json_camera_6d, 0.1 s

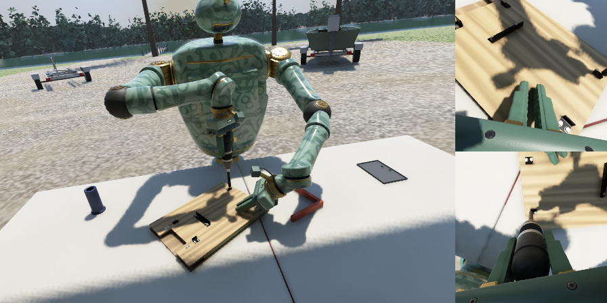R -5 -5 832, 8 90 42, -63 38 -68, 35. L 41 175 774, -71 53 46, 24 -44 86, 10. Base. Camera 534, -9 -90 -44
{"right": {"position": [-0.005, -0.005, 0.832], "rotation": [0.769, 0.212, -0.603, -0.633, 0.377, -0.676], "gripper": 0.035}, "left": {"position": [0.041, 0.175, 0.774], "rotation": [-0.662, -0.725, -0.193, 0.235, -0.445, 0.864], "gripper": 0.010}, "base": [0.000, 0.000, 0.000]}

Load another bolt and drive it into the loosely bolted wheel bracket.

{"right": {"position": [-0.007, -0.006, 0.832], "rotation": [0.770, 0.211, -0.602, -0.632, 0.381, -0.675], "gripper": 0.000}, "left": {"position": [0.041, 0.178, 0.777], "rotation": [-0.666, -0.720, -0.192, 0.235, -0.447, 0.863], "gripper": 0.010}, "base": [0.000, 0.000, 0.000]}
